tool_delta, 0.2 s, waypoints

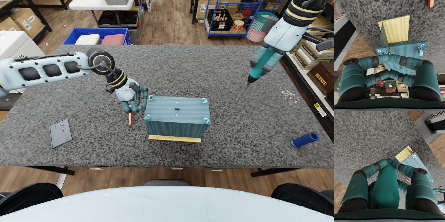R 285 277 330, 0 100 3, -71 2 -70, 6, tips 22 -11 128, 19 11 129, -19 4 126, -19 -8 127. L -97 446 298, 42 90 -11, 27 -1 96, 0, tips 19 5 109, 19 -6 110, -19 -6 109, -19 6 109. Base. Head 0 58. Camera 1436, 0 85 53, 100 0 0

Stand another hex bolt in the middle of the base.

R500501498500500501494t496519490i500468479m500476483r500527482 L404540550493490487500t500497497i500507494m500505496r500495496 B500500500
